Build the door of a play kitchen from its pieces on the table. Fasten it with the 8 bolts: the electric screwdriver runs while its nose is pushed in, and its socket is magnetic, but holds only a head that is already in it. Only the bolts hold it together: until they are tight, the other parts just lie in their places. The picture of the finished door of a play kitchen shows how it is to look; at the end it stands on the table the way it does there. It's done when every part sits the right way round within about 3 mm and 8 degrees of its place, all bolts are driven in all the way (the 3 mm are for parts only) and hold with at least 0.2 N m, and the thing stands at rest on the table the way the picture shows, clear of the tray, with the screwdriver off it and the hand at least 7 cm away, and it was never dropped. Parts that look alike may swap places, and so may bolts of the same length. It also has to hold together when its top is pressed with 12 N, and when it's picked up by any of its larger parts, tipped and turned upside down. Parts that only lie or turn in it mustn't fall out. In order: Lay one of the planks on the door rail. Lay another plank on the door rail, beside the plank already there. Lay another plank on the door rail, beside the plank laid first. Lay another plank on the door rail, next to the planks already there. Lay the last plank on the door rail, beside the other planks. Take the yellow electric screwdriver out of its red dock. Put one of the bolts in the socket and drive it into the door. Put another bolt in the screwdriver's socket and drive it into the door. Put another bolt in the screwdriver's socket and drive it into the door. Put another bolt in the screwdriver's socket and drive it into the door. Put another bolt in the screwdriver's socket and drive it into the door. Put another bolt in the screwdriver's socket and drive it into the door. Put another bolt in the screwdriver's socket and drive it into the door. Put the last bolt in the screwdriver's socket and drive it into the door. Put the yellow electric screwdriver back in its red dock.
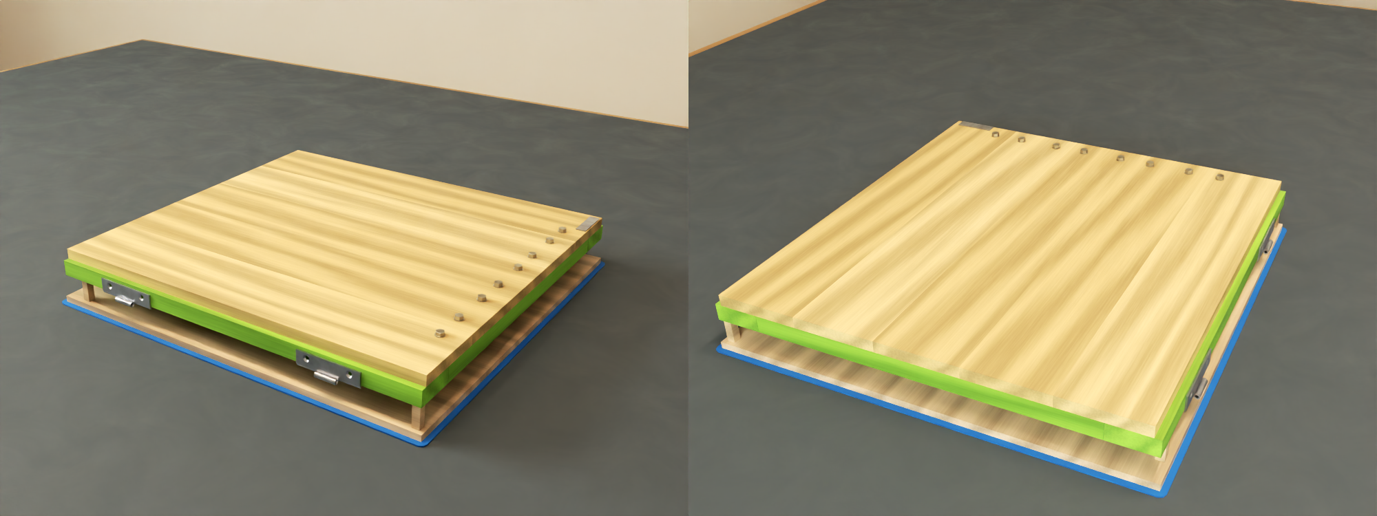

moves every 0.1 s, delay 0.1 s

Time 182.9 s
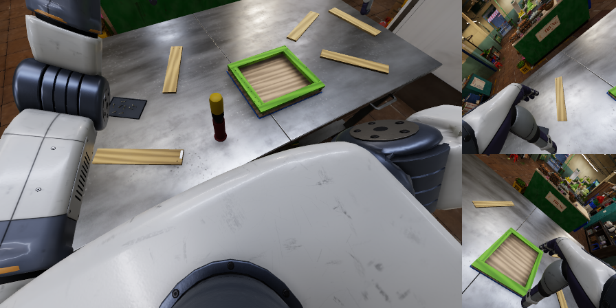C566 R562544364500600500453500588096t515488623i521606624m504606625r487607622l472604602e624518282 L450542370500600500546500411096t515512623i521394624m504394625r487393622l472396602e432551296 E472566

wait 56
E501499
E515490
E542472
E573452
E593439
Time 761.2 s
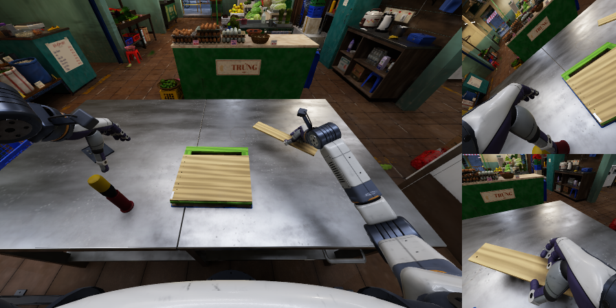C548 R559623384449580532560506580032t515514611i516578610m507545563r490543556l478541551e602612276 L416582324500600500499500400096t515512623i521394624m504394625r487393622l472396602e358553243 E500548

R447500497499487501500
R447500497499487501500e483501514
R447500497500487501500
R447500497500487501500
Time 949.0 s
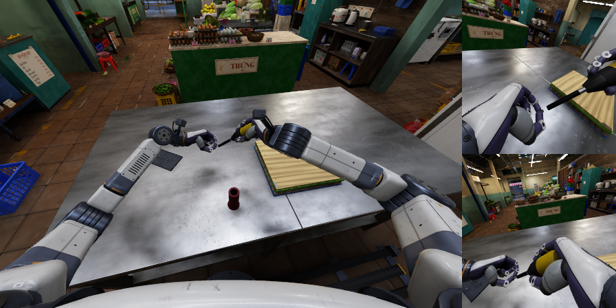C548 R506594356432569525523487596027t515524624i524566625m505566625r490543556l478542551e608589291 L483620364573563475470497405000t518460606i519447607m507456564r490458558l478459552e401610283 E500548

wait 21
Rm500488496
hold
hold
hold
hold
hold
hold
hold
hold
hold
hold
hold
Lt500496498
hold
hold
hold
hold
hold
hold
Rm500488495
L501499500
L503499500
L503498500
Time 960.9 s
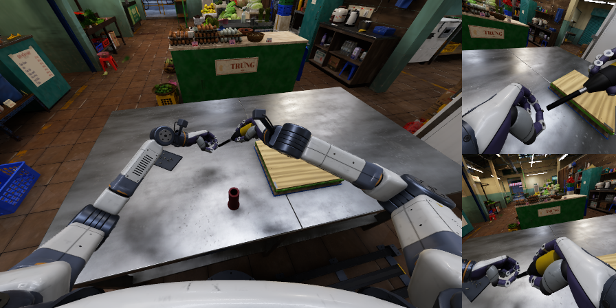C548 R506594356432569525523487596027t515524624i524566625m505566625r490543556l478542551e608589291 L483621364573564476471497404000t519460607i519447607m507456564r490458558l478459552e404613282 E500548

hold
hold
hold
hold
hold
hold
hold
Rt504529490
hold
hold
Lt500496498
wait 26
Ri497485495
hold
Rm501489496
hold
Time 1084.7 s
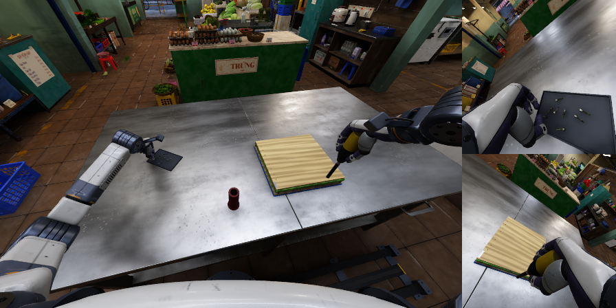C548 R581583324500600500500500600027t516524624i524566625m506566625r490543556l478542551e640553243 L403644375500600501531501405004t517466607i518439608m506456574r490460566l479461560e387606272 E500548

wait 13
Rt501529490
hold
hold
Rm500488496
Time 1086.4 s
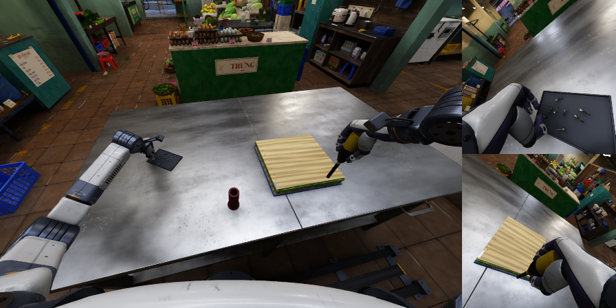C548 R581583324500600500500500600027t515524624i524566625m506566625r490543556l478542551e640553243 L403644375500600501531501405004t517466607i518439608m506456574r490460566l479461560e387606272 E500548

hold
Rt503529490 L500493499
L499482499
L499476500500501500500
L499479500500502500500
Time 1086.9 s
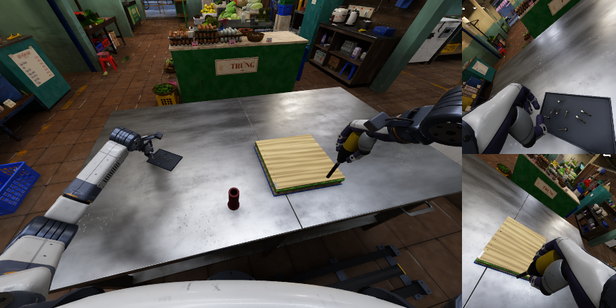C548 R582583324500600500500500600027t515524624i524566626m506566626r490543556l478542551e640553243 L403639375500600501531501405004t517466607i518439608m506456574r490460566l479461560e386605272 E500548

L499493500500502500500
L498511500
L499522500
L500522500
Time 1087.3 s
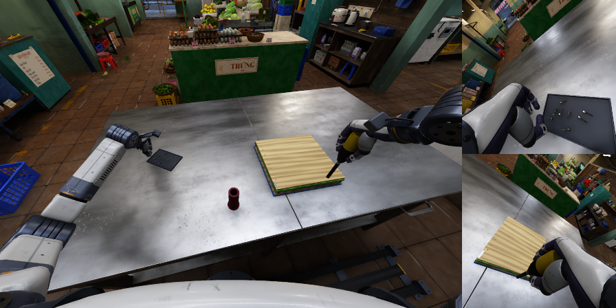C548 R582583324500600500500500600027t515524624i524566626m506566626r490543556l478542551e640553243 L402640375499600501529501404004t517466607i518439608m506456574r490460566l479461560e386605272 E500548

L500516500
Rm499488495
L500501500
hold
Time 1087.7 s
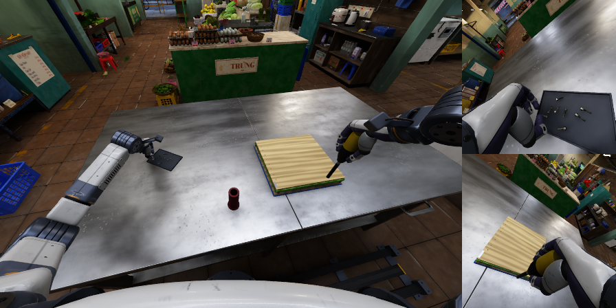C548 R581583324500600500500500600027t515524624i524566626m505566625r490543556l478542551e640553243 L402644375499600501529501404004t517466607i518439608m506456574r490460566l479461560e386606272 E500548

hold
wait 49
L500493500
L500481499
L500475499500498500500
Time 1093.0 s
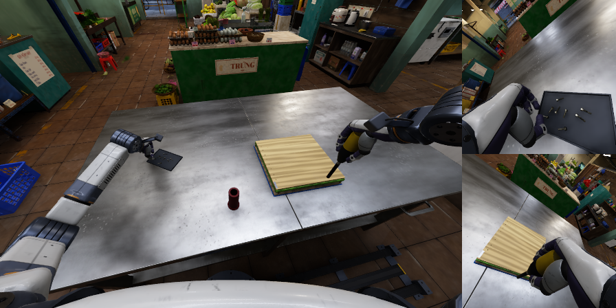C548 R582583324500600500500500600027t515524624i524566626m505566625r490543556l478542551e640553242 L402642375499600501529501404004t517466607i518439608m506456574r490460566l479461560e386606272 E500548

L501477499500495500500e497492506
L502491499500494500500
L501509500
L501522500
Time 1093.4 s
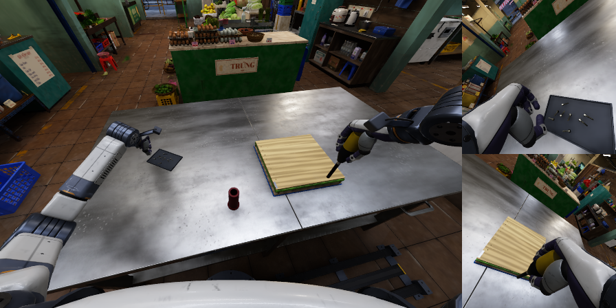C548 R581583324500600500500500600027t515524624i524566626m505566625r490543556l478542551e640553243 L403637375499600501535501406004t517466607i518439608m506456574r490460566l479461560e385604273 E500548

L501523500
L501516499
L500507499
hold
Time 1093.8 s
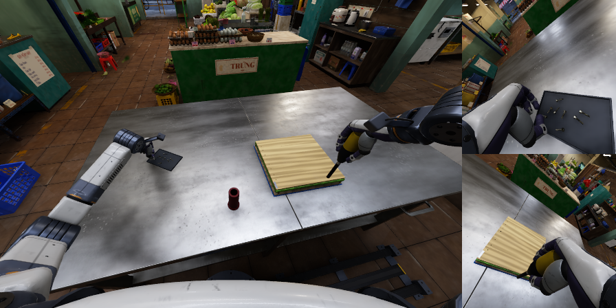C548 R582583324500600500500500600027t515524624i524566626m505566625r490543556l478542551e640553243 L403644375499600501534501406004t517466607i518439608m506456574r490460566l479461560e387606272 E500548

hold
hold
Rt502528490
hold
hold
hold
hold
hold
Ri498485495
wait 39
Rt503528491
hold
L500498500
Rm501489496 L500489500500499500500
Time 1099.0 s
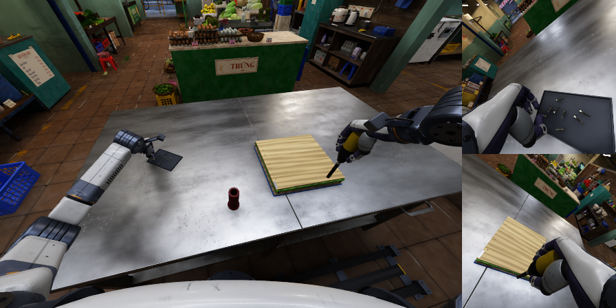C548 R581583324500600500500500600027t515524624i524566625m505566625r490543556l478542551e640553243 L403644375499600501535501406004t517466607i518439608m506456574r490460566l479461560e387606272 E500548

L501478498500498500500
L505474489500493500500
L508477480500488500500
Rt503529490 L510489476500485500500
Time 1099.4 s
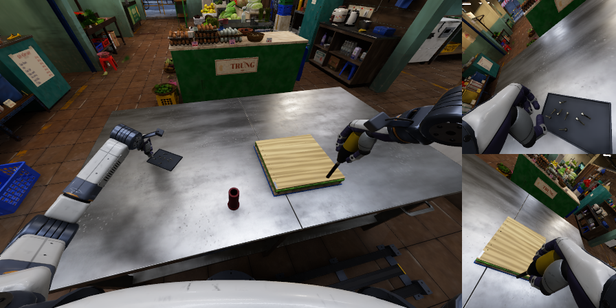C548 R582583324500600500500500600027t515524624i524565625m507566625r490543556l478542551e640553242 L404635372499600501541501409004t517466607i518439608m506456574r490460566l479461560e386605272 E500548

L510503479500486500500
L508516486499491500500
L504523493499496500500
L501523497
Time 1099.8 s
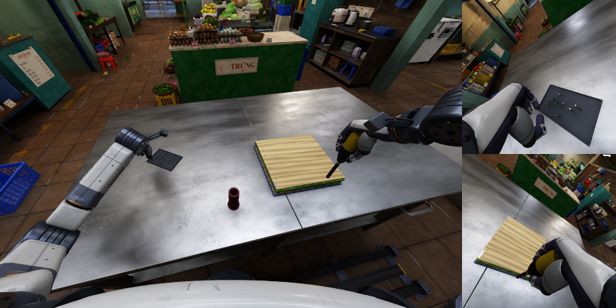C548 R581583324500600500500500600027t515524624i524565625m507566625r490543556l478542551e640553243 L408637365499600501555501417004t517466607i518439608m506456574r490460566l479461560e387609269 E500548

L500520499
L500512499
hold
hold
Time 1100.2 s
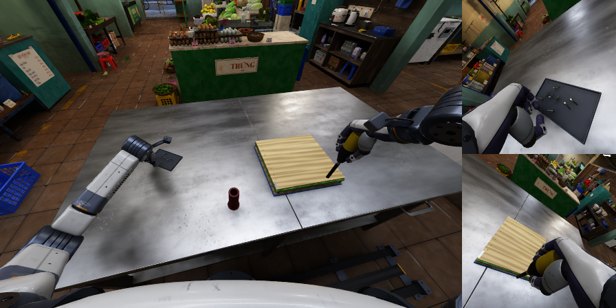C548 R582583324500600500500500600027t515524624i524565625m507566625r490543556l478542551e640553243 L408644364499600500556501417004t517466607i518439608m506456574r490460566l479461560e388610268 E500548

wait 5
L500500500
hold
hold
hold
hold
Rt504529491
hold
Rt504529490
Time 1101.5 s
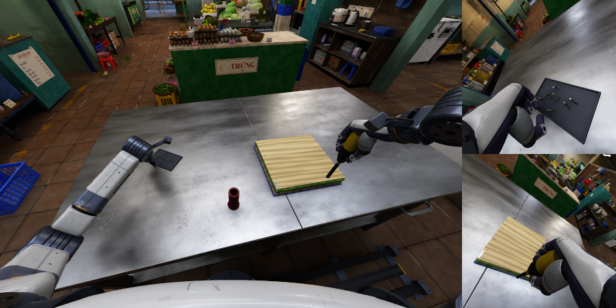C548 R581583324500600500500500600027t516524624i524566625m507566625r490543556l478542551e640553243 L408644364499600501556501417004t517466607i518439608m506456574r490460566l479461560e388610268 E500548

hold
hold
hold
Rt503529490
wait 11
Rt502529490
hold
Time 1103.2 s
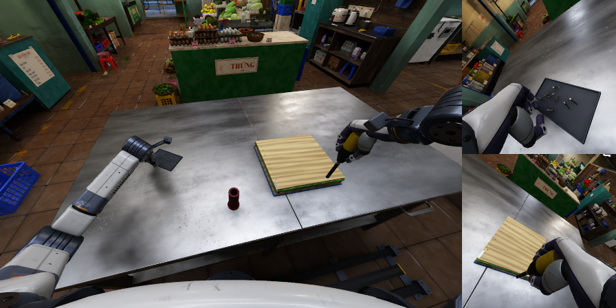C548 R581583324500600500500500600027t516524624i524566625m507566625r490543556l478542551e640553243 L408644364499600501556501417004t517466607i518439608m506456574r490460566l479461560e388610268 E500548

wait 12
Rt503529490
hold
hold
hold
hold
hold
hold
hold
L500495500500501500500
L500485499500503500500
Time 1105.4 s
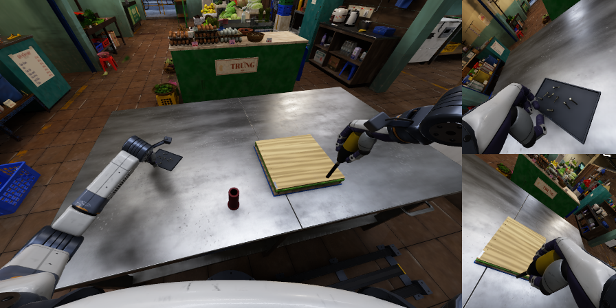C548 R582583324500600500500500600027t516524624i524566625m507566625r490543556l478542551e640553243 L408644364499600500555501417004t517466607i518439608m506456574r490460566l479461560e388610268 E500548

L500480500499507500500
L501483500499513500500e488487500
L501489501499517499500
L500492501499518499500
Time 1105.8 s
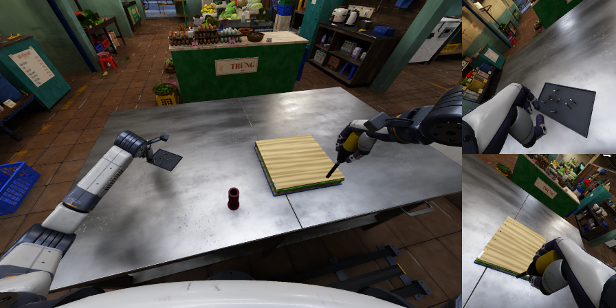C548 R581584324500600500500500600027t516524624i524566625m507566625r490543556l478542551e640553242 L408637364499600499541500409004t517466607i518439608m506456574r490460566l479461560e384606268 E500548

L500494501499518499500
L501494500499518499500
L501493500499518499500
L500493501499518500500
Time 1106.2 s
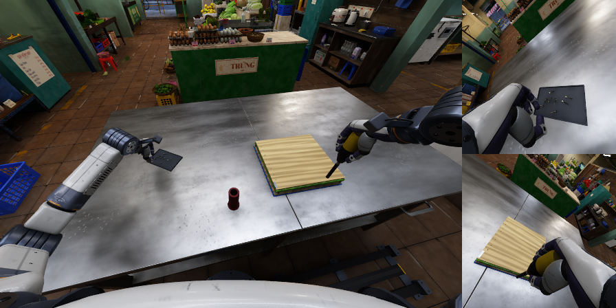C548 R581584324500600500500500600027t516524624i524566625m507566625r490543556l478542551e640553242 L409635364500600498519498402004t517466607i518439608m506456574r490460566l479461560e381603266 E500548

L501495501498518500500
L501497500498519500500
Rm499488495 L500498500499518500500
L500499500499518500500
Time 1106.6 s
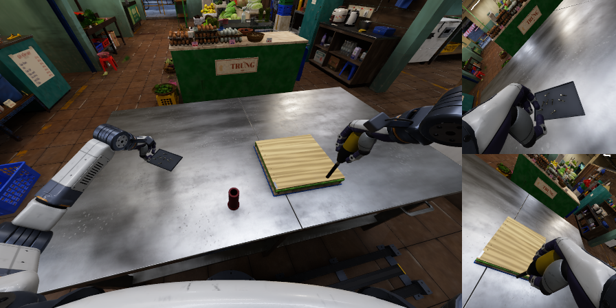C548 R582584324500600500500500600027t516524624i524566625m506566625r490543556l478542551e640553242 L409633364498600496488496401004t517466607i518439608m506456574r490460566l479461560e377598267 E500548

L501500500499518500500
L501501500499518500500
L501502501499518500500
L502502501498518500500
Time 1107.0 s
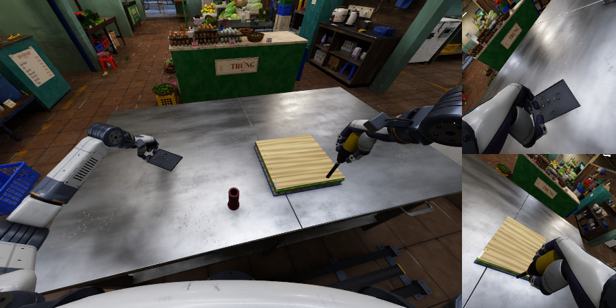C548 R582584324500600500500500600027t516524624i524566625m506566625r490543556l478542551e640553243 L409633364497600495463494407004t517466607i518439608m506456574r490460566l479461560e377596268 E500548

L502502500498518500500
L501503500499518500500
L501509500499516500500
L502518500499512501500
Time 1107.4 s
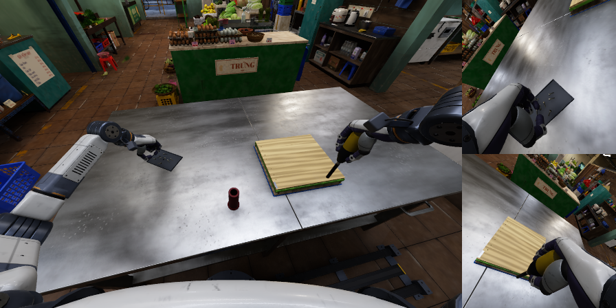C548 R581584324500600500500500600027t516524624i524566625m506566625r490543556l478542551e640553243 L410635365495600494441492420004t517466607i518439608m506456574r490460566l479461560e378596271 E500548

L501525500499508501500
L500525500500503500500
L500520500
hold
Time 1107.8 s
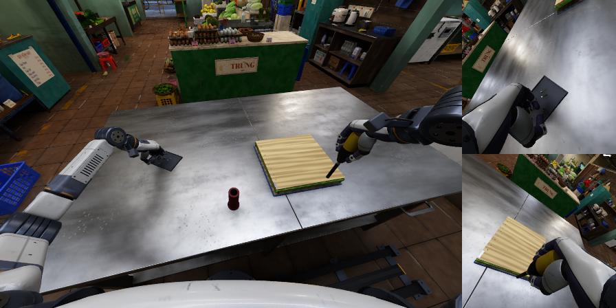C548 R581584324500600500500500600027t516524624i524566625m506566625r490543556l478542551e640553242 L410644364494600493435491424004t517466607i518439608m506456574r490460566l479461560e380598272 E500548

L500502500
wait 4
Rm500489496
hold
hold
hold
L499501500
L499503499
L500504499
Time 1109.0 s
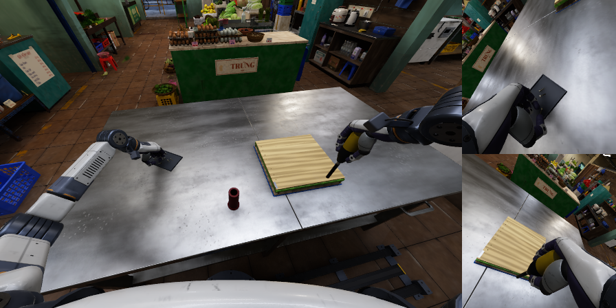C548 R582584324500600500500500600027t516524624i524566625m506566625r490543556l478542551e640553242 L410646365494600494436491424004t517466607i518439608m506456574r490460566l479461560e381599271 E500548

L500504500
L499504500
L499504500
L499503500
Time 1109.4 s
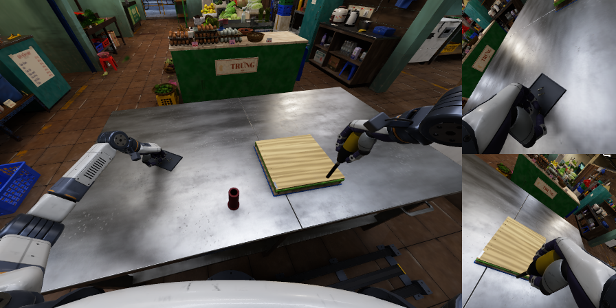C548 R582584324500600500500500600027t516524624i524566625m506566625r490543556l478542551e640553242 L410647365494600494436491424004t517466607i518439608m506456574r490460566l479461560e381600271 E500548

hold
hold
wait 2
Rt502529490
hold
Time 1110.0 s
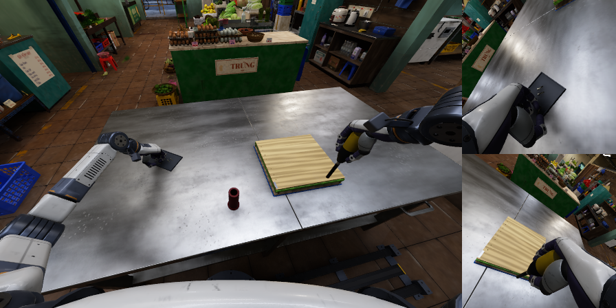C548 R581584324500600500500500600027t516524624i524566625m506566625r490543556l478542551e640553242 L410648365494600494436491424004t517466607i518439608m506456574r490460566l479461560e381600271 E500548

hold
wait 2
L501501499
L501502499
hold
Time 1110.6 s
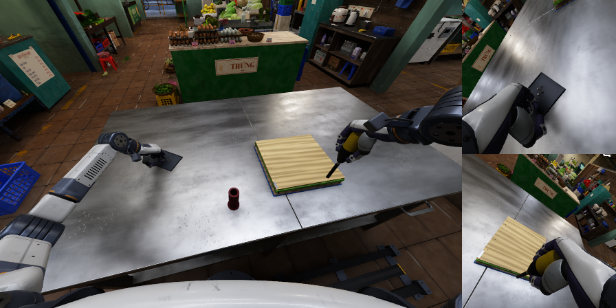C548 R581584324500600500500500600027t516524624i524566625m506566625r490543556l478542551e640553242 L410648364494600494436491424004t517466607i518439608m506456574r490460566l479461560e381600271 E500548

L500502500500501500500
hold
L500501500
L500501500
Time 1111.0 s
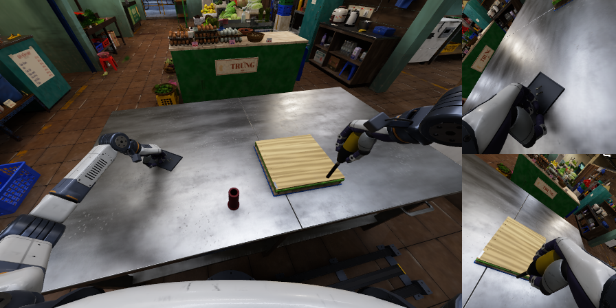C548 R581584324500600500500500600027t516524624i524566625m506566625r490543556l478542551e640553242 L410649364494600494435491424004t517466607i518439608m506456574r490460566l479461560e381600271 E500548

L501502500
hold
L500500500
hold
hold
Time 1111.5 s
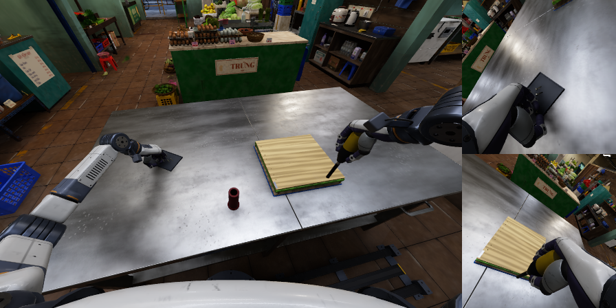C548 R581584324500600500500500600027t516524624i524566625m506566625r490543556l478542551e640553243 L410649365494600494435491424004t517466607i518440608m506456574r490460566l479461560e382601271 E500548

hold
hold
hold
hold
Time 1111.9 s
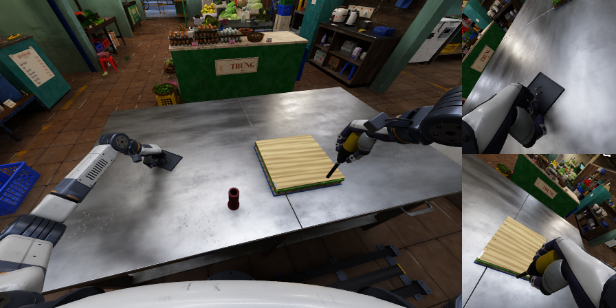C548 R581584324500600500500500600027t516524624i524566625m506566625r490543556l478542551e640553243 L410649365494600494435491424004t517466607i518440608m506456574r490460566l479461560e382601271 E500548

hold
hold
hold
hold
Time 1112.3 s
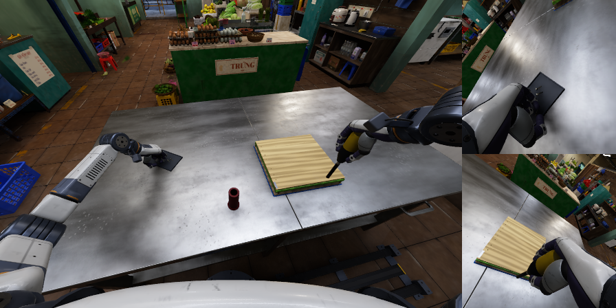C548 R582584324500600500500500600027t516524624i524566625m506566625r490543556l478542551e640553242 L410649365494600494435491424004t517466607i518440608m506456574r490460566l479461560e382601271 E500548

L500500499
L500501499500500499500
hold
L500501500
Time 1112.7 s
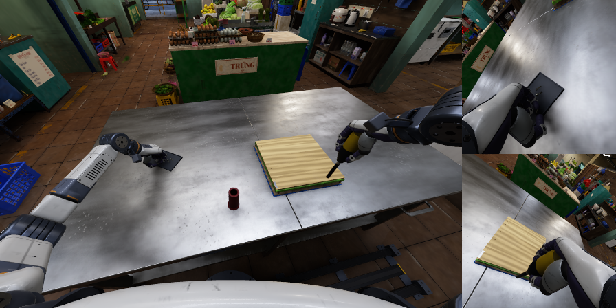C548 R581584324500600500500500600027t516524624i524566625m506566625r490543556l478542551e640553243 L410649364495600494435492424004t517466607i518440608m506456574r490460566l479461560e382601271 E500548

Rt503529490 L500501500
L500502499499500500500
hold
hold
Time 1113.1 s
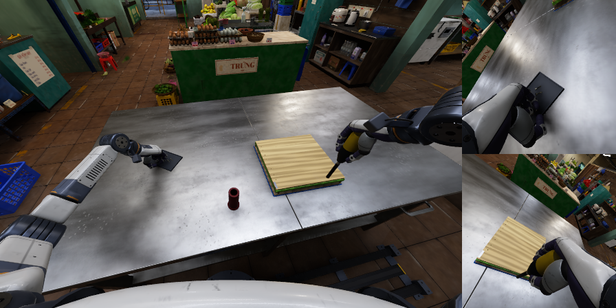C548 R581584324500600500500500600027t516524624i524566625m506566625r490543556l478542551e640553243 L411650364495600493435491425004t517466607i518440608m506456574r490460566l479461560e382601271 E500548

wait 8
L499501500
L499501501
L499501502
L498500502
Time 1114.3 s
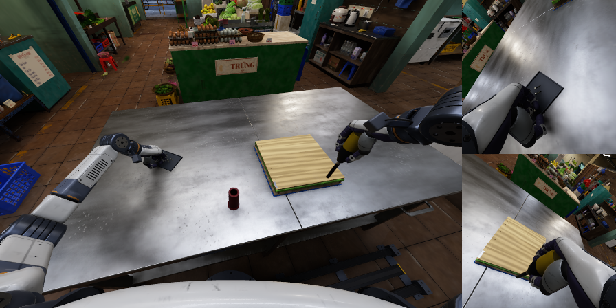C548 R582584324500600500500500600027t516524624i524566625m506566625r490543556l478542551e640553243 L410650364495600493435491425004t517466607i518440608m506456574r490460566l479461560e382601272 E500548

L498500502
L498499502
L498500502
L497500503t500499499
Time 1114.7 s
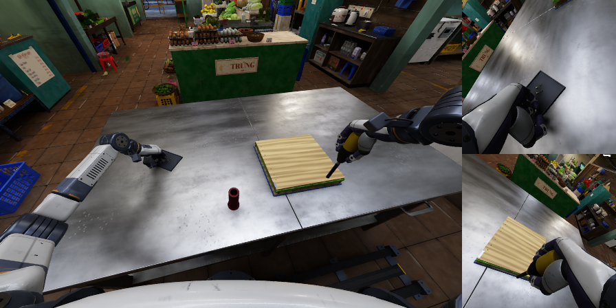C548 R582584324500600500500500600027t516524624i524566625m506566625r490543556l478542551e640553243 L410650365495600493435491425004t518467607i518440608m506456574r490460566l479461560e382601272 E500548

L497500503
L498500503t500498499
L498500503t499497499
L498500504
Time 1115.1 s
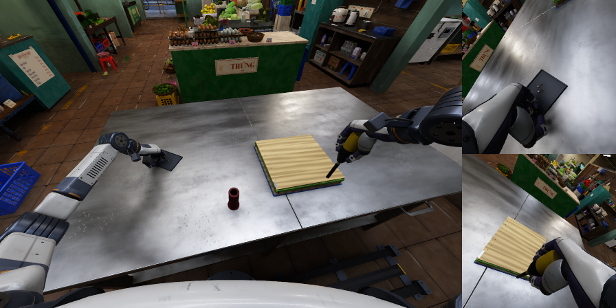C548 R582584324500600500500500600027t516524624i524566625m506566625r490543556l478542551e640553243 L409650366495600493435491425005t519468607i518440608m506456574r490460566l479461560e383601273 E500548

L497500504t498496498
L497500504
L498499505t498494497
L498499505
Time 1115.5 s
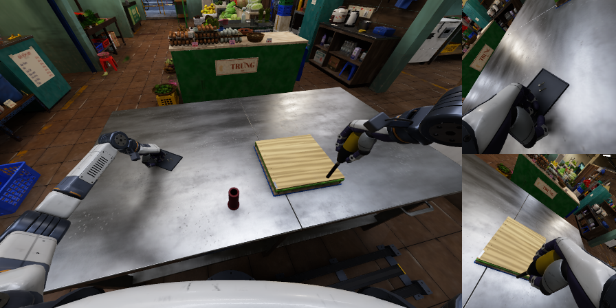C548 R581584324500600500500500600027t516524624i524566625m506566625r490543556l478542551e640553243 L407650367495600493435491425006t519469608i518440608m506456574r490460566l479461560e383600274 E500548

L498499505t498493496
L498499505
L498500505t498492496
L499499505t498492496
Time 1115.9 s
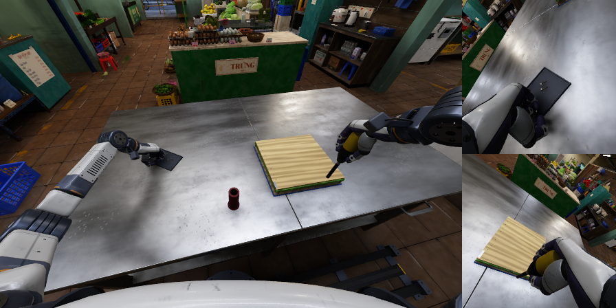C548 R582584324500600500500500600027t516524624i524566625m506566625r490543556l478542551e640553243 L406650368495600493435491425006t518469607i518440608m506456574r490460566l479461560e384600275 E500548

L500498504t498492496
L500496502t500497499
L499489500t501503502
L499481499t501505503
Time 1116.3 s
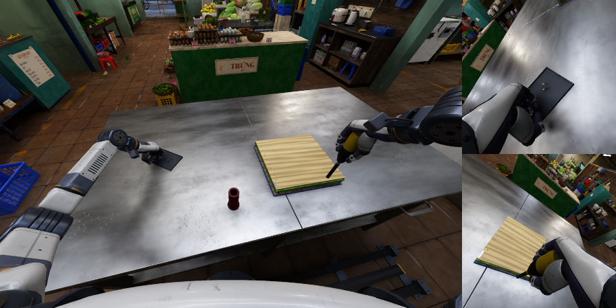C548 R581584324500600500500500600027t516524624i524566625m506566625r490543556l478542551e640553242 L406649369495600493435491425000t516462604i518440608m506456574r490460566l479461560e383599275 E500548

L499475499
L500475499
L500483499
hold
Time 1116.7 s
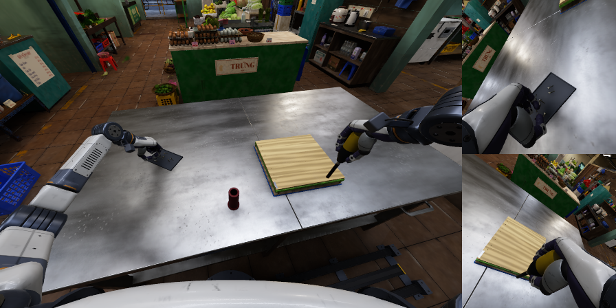C548 R581584324500600500500500600027t516524624i524566625m506566625r490543556l478542551e640553242 L406639369495600493435491425003t517466606i518440608m506456574r490460566l479461560e382596276 E500548

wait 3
L500500500
hold
Ri497485495
hold
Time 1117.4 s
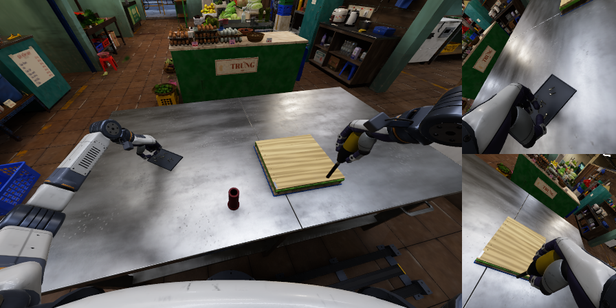C548 R581584324500600500500500600027t516524624i524566625m506566625r490543556l478542551e640553242 L406639369495600493435491425003t517466606i518440608m506456574r490460566l479461560e382596276 E500548

hold
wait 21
L499494501501498500500
L497484502501495500500
L494482503502491499500
